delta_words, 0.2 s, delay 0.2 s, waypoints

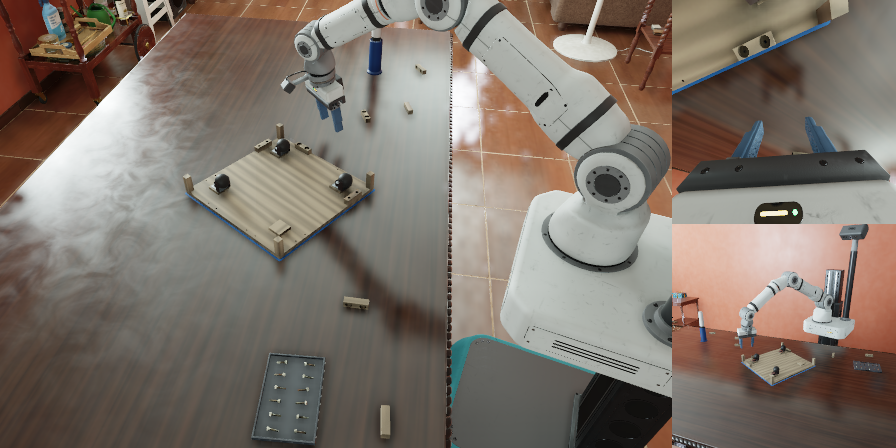R -11 724 1162, 17 98 10, -53 0 85, 60. Base. Camera 776, 0 68 73, 100 0 0

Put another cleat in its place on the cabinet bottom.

R right 63 up 2 away 66 tipnear 3 cw 14 tipleft 7 B500500500
